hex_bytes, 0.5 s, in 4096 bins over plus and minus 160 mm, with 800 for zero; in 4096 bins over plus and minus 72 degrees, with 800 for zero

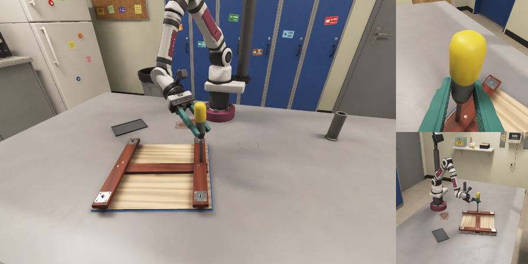R 4 278 464, 54 49 -69, -79 0 -62, 29. Camera 434, -1 52 85, 100 2 0

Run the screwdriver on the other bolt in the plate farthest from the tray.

86D8177C9800800800FFF
